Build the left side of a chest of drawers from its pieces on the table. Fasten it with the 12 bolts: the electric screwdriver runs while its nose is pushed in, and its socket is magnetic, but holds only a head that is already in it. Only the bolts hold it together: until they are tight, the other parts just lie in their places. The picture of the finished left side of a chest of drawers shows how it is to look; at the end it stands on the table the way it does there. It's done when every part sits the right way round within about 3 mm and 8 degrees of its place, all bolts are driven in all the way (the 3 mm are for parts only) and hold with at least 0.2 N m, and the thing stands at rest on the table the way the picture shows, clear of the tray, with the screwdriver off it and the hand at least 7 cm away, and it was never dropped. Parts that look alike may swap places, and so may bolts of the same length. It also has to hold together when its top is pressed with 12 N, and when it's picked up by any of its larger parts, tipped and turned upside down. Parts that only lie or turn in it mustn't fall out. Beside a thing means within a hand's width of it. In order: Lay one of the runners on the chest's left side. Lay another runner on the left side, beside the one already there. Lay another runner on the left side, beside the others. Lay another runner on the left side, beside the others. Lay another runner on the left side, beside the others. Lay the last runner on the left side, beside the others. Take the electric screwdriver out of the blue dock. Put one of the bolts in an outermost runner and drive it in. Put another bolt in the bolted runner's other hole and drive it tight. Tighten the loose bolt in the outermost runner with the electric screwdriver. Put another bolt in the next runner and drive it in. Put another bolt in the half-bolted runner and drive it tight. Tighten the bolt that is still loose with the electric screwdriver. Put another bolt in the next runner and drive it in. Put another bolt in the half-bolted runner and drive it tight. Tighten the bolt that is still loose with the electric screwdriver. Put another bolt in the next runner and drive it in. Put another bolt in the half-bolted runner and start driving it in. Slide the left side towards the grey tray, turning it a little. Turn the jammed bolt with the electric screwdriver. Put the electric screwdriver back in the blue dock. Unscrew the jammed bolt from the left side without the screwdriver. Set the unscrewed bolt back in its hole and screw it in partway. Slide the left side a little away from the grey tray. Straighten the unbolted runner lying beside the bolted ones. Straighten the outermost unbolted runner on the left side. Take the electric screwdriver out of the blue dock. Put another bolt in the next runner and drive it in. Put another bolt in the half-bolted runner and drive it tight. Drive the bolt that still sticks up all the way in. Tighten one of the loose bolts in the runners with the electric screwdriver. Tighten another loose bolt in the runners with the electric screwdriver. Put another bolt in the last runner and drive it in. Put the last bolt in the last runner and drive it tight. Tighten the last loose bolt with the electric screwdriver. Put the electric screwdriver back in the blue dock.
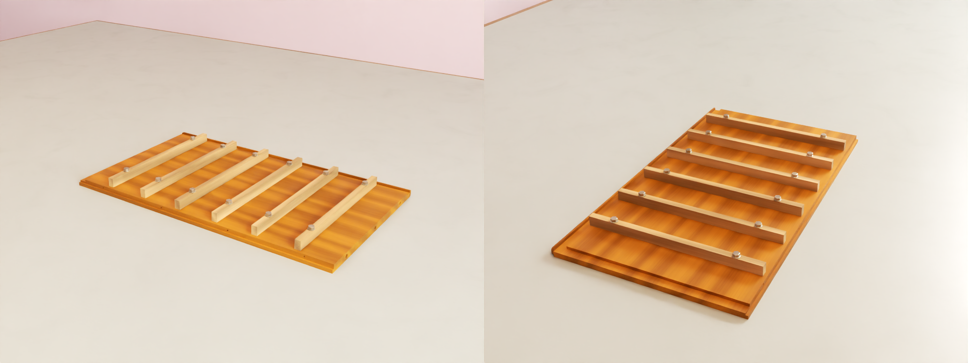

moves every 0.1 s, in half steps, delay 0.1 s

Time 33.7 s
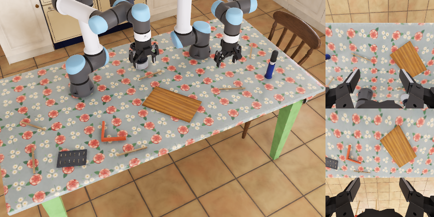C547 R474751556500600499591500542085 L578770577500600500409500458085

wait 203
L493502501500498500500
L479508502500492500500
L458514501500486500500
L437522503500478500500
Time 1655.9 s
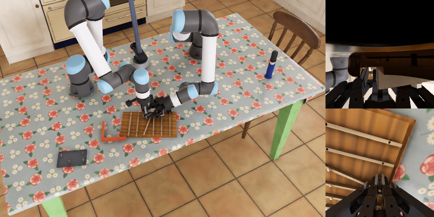C547 R469840555501600499478501598005 L471838556410537479522499403051

hold
hold
hold
hold
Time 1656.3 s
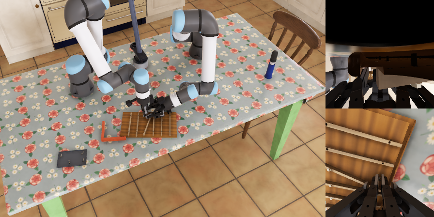C547 R469840555501600499478501597005 L471838556410537479522499403051

hold
hold
hold
hold
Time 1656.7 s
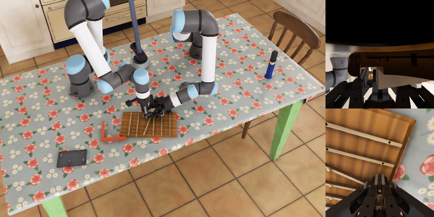C547 R469840555501600499478501597005 L471838556410537479522499403050

hold
hold
hold
hold
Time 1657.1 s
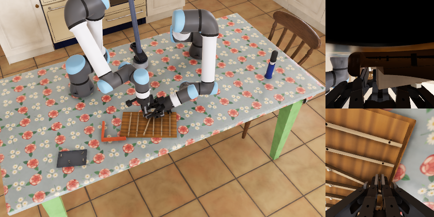C547 R469840555501600499478501597005 L471838556410537479522499403051

hold
hold
hold
hold
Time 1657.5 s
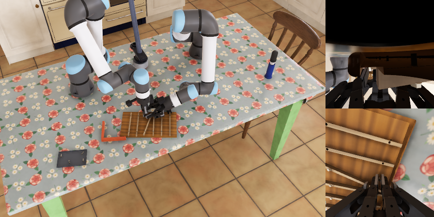C547 R469840555501600499478501597005 L471838556410537479522499403050

R500510500
hold
hold
hold
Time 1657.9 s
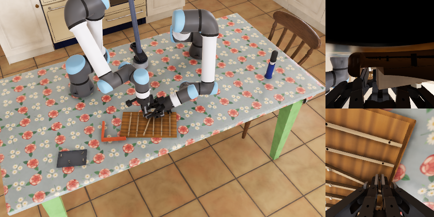C547 R469840555501600499478501597005 L471838556410537479522499403050

hold
hold
hold
hold
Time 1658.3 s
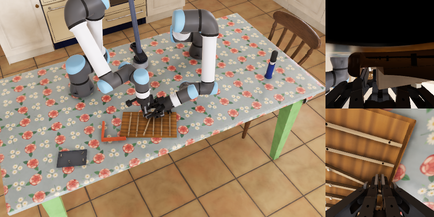C547 R469840555501600499478501597005 L471838556410537479522499402050

hold
hold
hold
hold
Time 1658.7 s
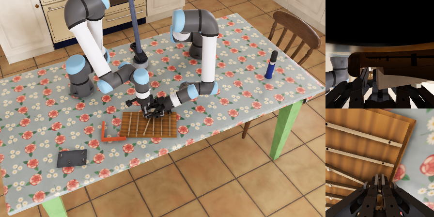C547 R469840555501600499478501597005 L471838556410537479522499402050

hold
hold
hold
hold
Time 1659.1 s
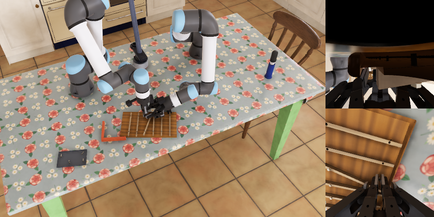C547 R469840555501600499478501597005 L471838556410537479522499402050

hold
hold
hold
hold
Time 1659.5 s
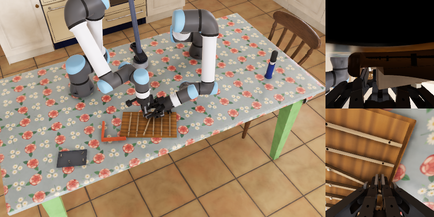C547 R469840555501600499478501597005 L471838556410537479522499402050

hold
hold
L498500499500498500500
R500510500500494500500 L500506500500494500500
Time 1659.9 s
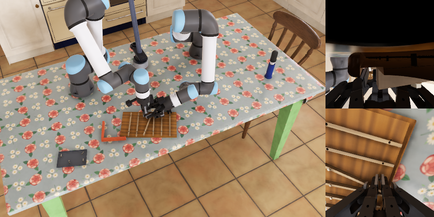C547 R469840555501600499478501597005 L471838556410537479522499403050

R500510500500490500500 L500508500500490500500
R500510500500488500500 L500506500500488500500
R500510500499490502500 L500502500499490502500
hold
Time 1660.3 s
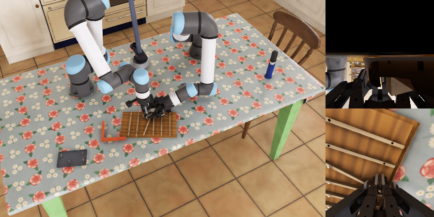C547 R469840555501600499471501596004 L471839556411537472529499404051

hold
R500510500502500501500 L499506502
hold
hold
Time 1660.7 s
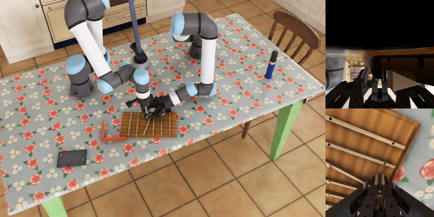C547 R469840555501600500470501595004 L472838556412537471530498405051

hold
hold
hold
hold
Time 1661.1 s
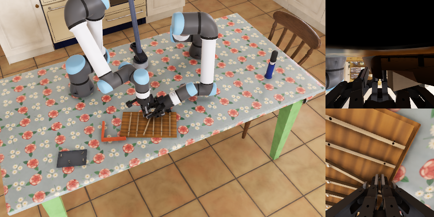C547 R469840555501600500470501595004 L472838556412537471531498405051

hold
hold
hold
hold
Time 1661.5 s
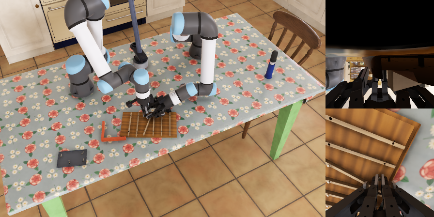C547 R469840555501600500470501595004 L471838556412536471530498405051

hold
hold
hold
hold
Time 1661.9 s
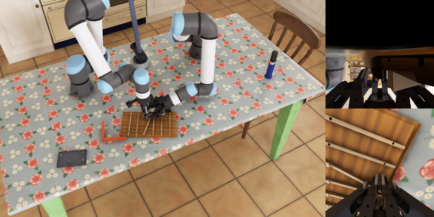C547 R469840555501600500469501595004 L471838556412536471530498405051

hold
hold
hold
R500510500500496500500 L499510502503496499500
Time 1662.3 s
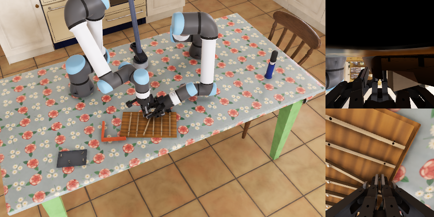C547 R469840555501600500469501595004 L471838556412536471530498405051

R501510498500492500500 L498512504503492499500
R501510498499488502500 L496512509502490501500
R499500502500502500500 L500500500500500500500
hold
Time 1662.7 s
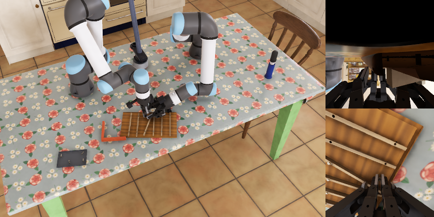C547 R469839555502600499465501594004 L472838555413537469533498406050

R500502500 L500502500500500500500
hold
hold
hold
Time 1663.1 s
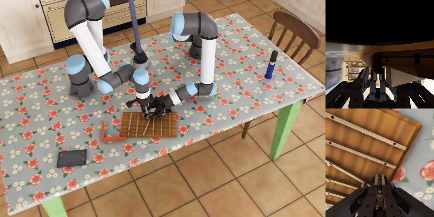C547 R469839555502600499467501595004 L472838555413537469533498406051

hold
hold
hold
hold
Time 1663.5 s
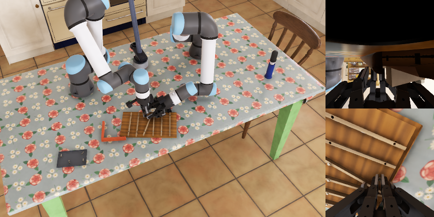C547 R469839555502600499467501595004 L472838555413537469533498406051

hold
hold
hold
hold
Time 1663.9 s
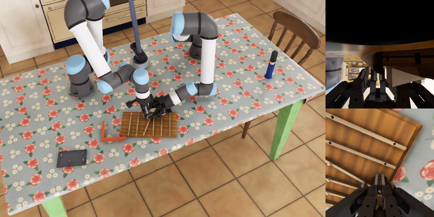C547 R469839555502600499467501595004 L472838555413537469533498406051

hold
hold
hold
hold
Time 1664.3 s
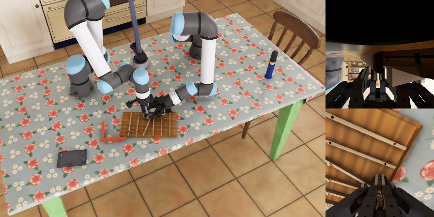C547 R469839555502600499467501595004 L472838555413537469533498406051

hold
hold
hold
hold
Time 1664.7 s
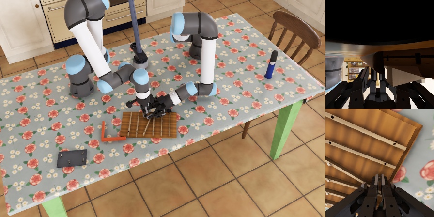C547 R469839555502600499467501595004 L472838555413537469533498406051

hold
hold
hold
hold
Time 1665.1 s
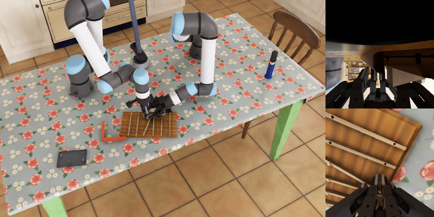C547 R469839555502600499467501595004 L472838555413537469533498406051

hold
hold
hold
hold
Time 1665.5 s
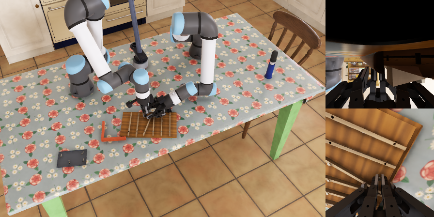C547 R469839555502600499467501595004 L472838555413537469533498406051

hold
hold
hold
hold
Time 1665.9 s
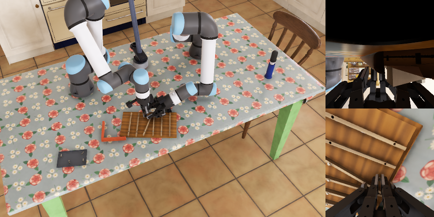C547 R469839555502600499467501595004 L472838555413537469533498406051

hold
hold
hold
hold
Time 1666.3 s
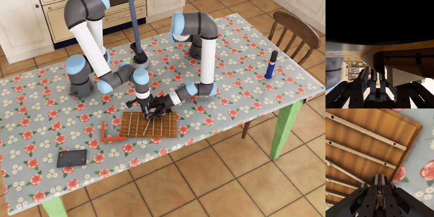C547 R469839555502600499467501595004 L472838555413537469533498406051

hold
hold
hold
hold
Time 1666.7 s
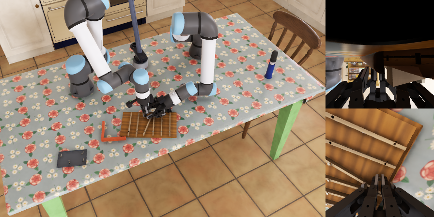C547 R469839555502600499467501595004 L472838555413537469533498406051

hold
L502500501
L509498504
L515494505
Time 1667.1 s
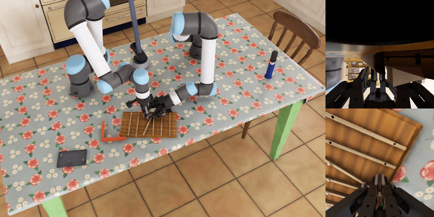C547 R469839555502600499467501595004 L472838555413537469533498406051

L517490505
L515490506
L515492506
L515492505
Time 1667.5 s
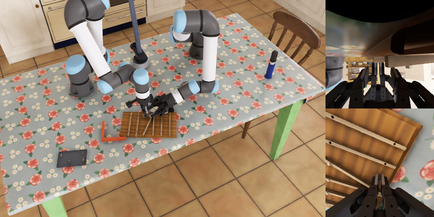C547 R469839555502600499467501595004 L476836556413537469533498406051

L517492505
L517492505
L515492506
L513492506
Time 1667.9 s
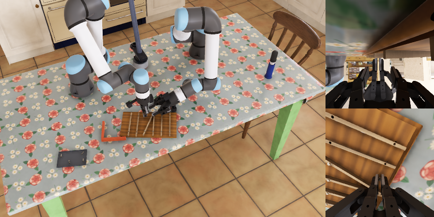C547 R469839555502600499467501595004 L480834557413537468533498406051

L515492505
L515492505
hold
hold
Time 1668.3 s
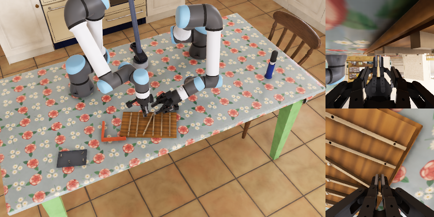C547 R469839555502600499467501595004 L483832559413537468533498406051

hold
hold
hold
hold
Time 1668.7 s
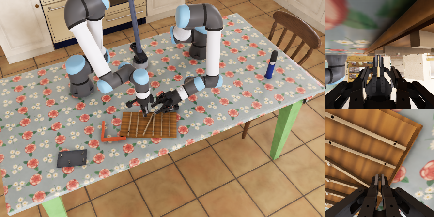C547 R469839555502600499467501595004 L483832559413537469533498406051

hold
hold
hold
hold
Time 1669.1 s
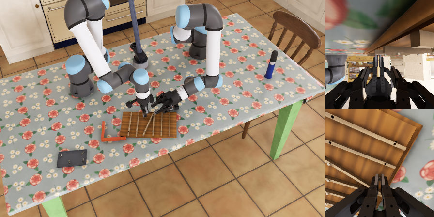C547 R469839555502600499467501595004 L483832559413537469533498406051

hold
hold
hold
hold
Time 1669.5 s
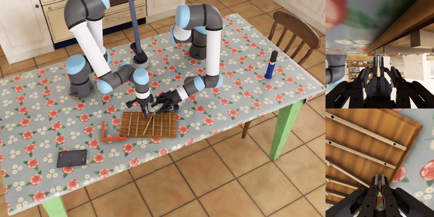C547 R469839555502600499467501595004 L483832559413537469533498406051

hold
hold
hold
hold
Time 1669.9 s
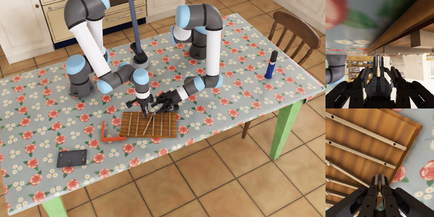C547 R469839555502600499467501595004 L483832559413537469533498406051

hold
hold
hold
hold
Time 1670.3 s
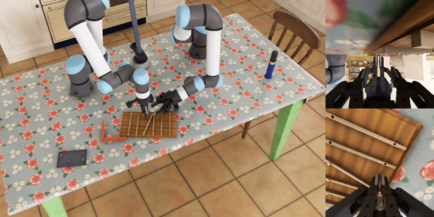C547 R469839555502600499467501595004 L483832559413537469533498406051

hold
hold
hold
hold
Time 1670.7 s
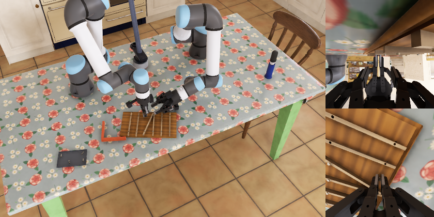C547 R469839555502600499467501595004 L483832559413537469533498406051

hold
hold
hold
hold
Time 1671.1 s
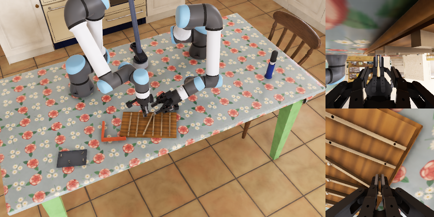C547 R469839555502600499467501595004 L483832559413537469533498406051

hold
hold
hold
hold
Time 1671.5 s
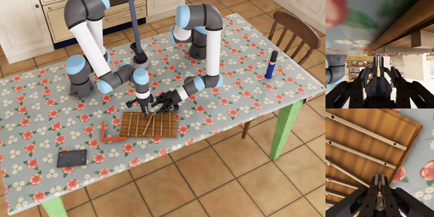C547 R469839555502600499467501595004 L483832559413537469533498406051

hold
hold
hold
hold
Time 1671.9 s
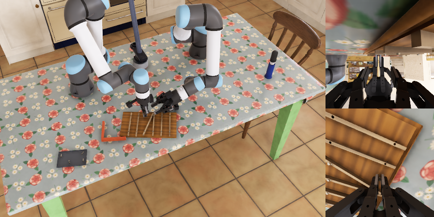C547 R469839555502600499467501595004 L483832559413537469533498406051

hold
hold
hold
hold
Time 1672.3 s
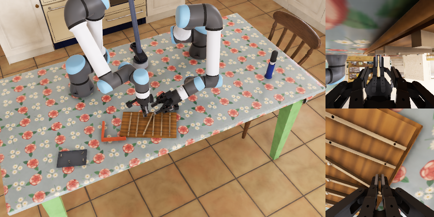C547 R469839555502600499467501595004 L483832559413537469533498406051

hold
hold
hold
hold
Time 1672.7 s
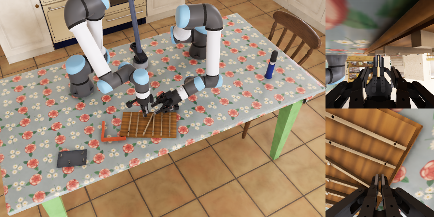C547 R469839555502600499467501595004 L483832559413537469533498406051

hold
R500502500500500500514
R500502500500500500504 L499500502502508501500
L499498502502516501500
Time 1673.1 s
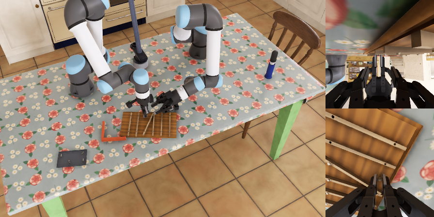C547 R469840555502600499467501594022 L483832559412537469532499405051

L501498498502520501500
L501498494502522501500
R500498500499508502500 L502498490501524498500
R503498499501516503500 L502498490499524497500
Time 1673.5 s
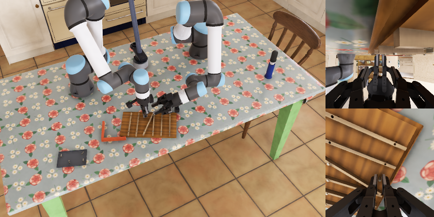C547 R469840555502600499468501595010 L482832558408536484517500401051

R502500501502520501500 L504498491501522498500
R500500500500522500500 L501500492501522498500
R500498500500522500500 L501500492501522498500
R502500501500522500500 L501500492502524496500
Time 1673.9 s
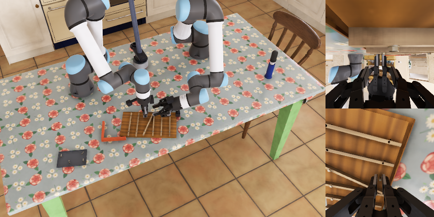C547 R469839555501600499483501599010 L483832555407536500500499400051

R499500502500524500500 L500498489501524498500
R499500502500524500500 L498498490501524498500
R499500502500522500500 L497502492501522498500
R499500502500522500500 L497500492501522498500
